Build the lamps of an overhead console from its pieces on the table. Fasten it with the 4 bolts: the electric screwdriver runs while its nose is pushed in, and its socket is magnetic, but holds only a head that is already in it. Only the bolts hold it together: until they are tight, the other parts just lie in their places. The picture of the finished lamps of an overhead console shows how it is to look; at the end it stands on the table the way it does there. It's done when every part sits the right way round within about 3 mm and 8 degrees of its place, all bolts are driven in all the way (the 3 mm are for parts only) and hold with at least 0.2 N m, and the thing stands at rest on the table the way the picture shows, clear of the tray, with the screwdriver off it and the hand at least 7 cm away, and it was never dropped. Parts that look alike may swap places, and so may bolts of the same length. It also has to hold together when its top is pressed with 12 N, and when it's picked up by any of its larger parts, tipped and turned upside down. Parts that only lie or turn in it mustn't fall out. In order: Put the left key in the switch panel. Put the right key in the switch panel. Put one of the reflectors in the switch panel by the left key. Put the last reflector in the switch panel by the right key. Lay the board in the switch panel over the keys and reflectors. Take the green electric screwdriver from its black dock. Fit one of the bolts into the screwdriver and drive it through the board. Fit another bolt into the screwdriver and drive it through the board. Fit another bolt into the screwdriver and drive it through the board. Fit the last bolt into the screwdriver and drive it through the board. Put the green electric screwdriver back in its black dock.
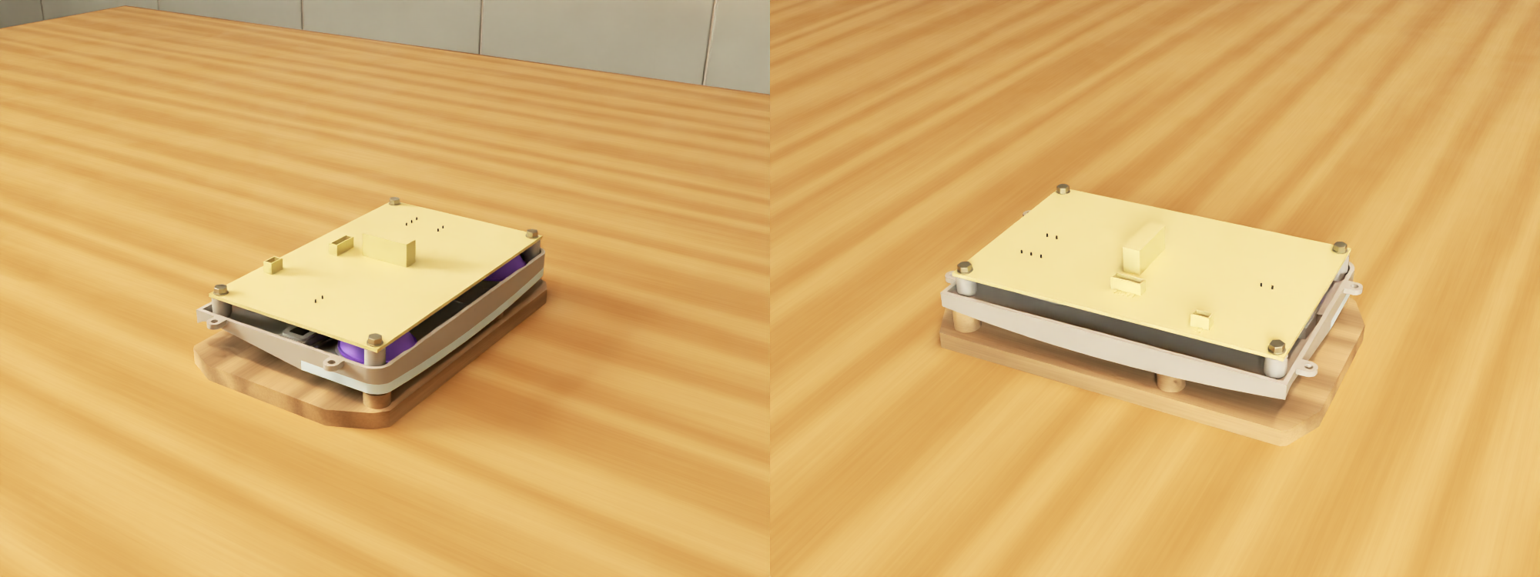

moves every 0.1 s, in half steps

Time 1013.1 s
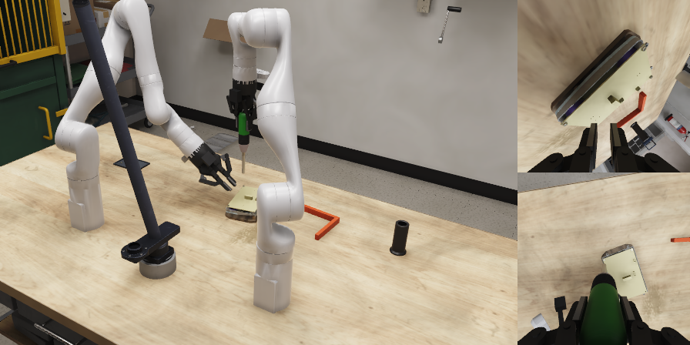C527 R488670660500600501577501436036e502576583 L477712638570568479567447552014e399587678

L475470513507508500500
L479480511509510499500
L481492512512510500497
L481500507512512500500
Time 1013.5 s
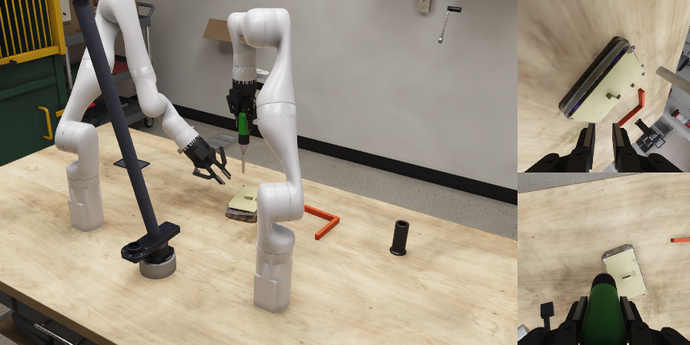C527 R488670660500600501577501436036e502576582 L473708640569569479570443543016e390582675

L480502510512512500500
L480502510514514500500e479496501
L482502509514514500500
L482502509512512500500
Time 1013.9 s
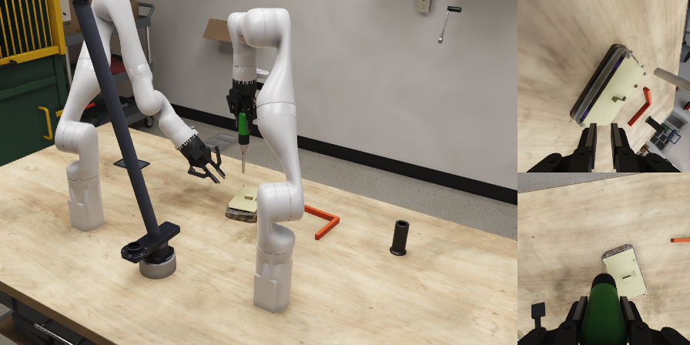C527 R488670660500600501577501436036e502576582 L468709642567571479574439530016e386580674

L484500508512512500500
L484500508514514500500
L484500508514514500500
L482502509513512501500
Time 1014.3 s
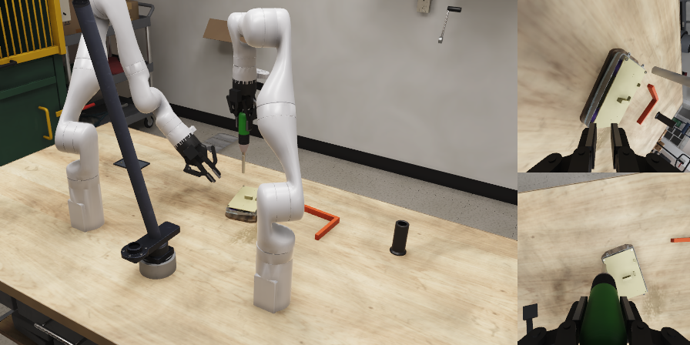C527 R488670660500600501577501436036e502576582 L465709644565573481576437516016e383579673

L482502509512512500500
L482500509513514499500
L482500509513514499500
L482502509513514501500
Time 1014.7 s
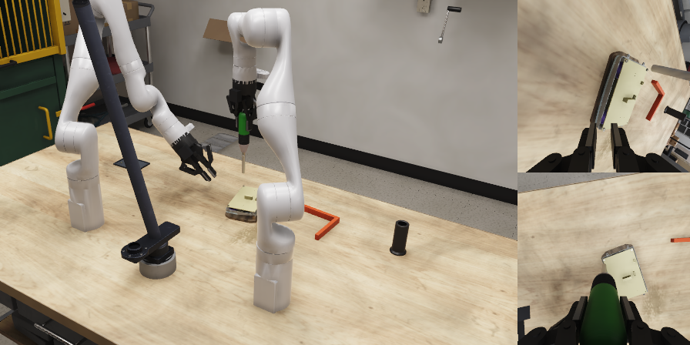C527 R488670660500600501577501436036e502576582 L461709646564575481576436504016e380577671

L482504509513514501500
L481504512512514500500e477502505
L480504510512514500500
L482502509512514500500
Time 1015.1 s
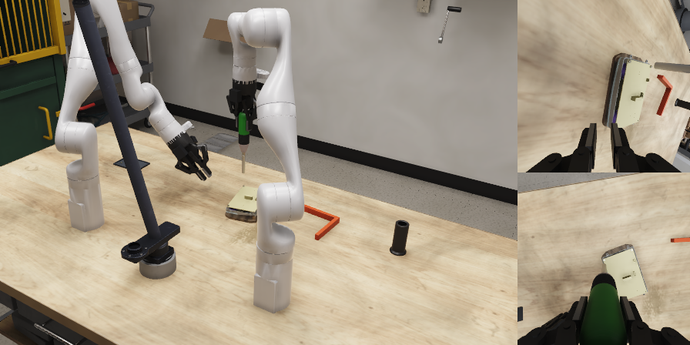C527 R488670660500600501577501436036e502576582 L457710648562577482576436490016e376577671

L483502506513514501500
L482502509513514501500e478500502
L482502509512514500500
L483500511512514500500
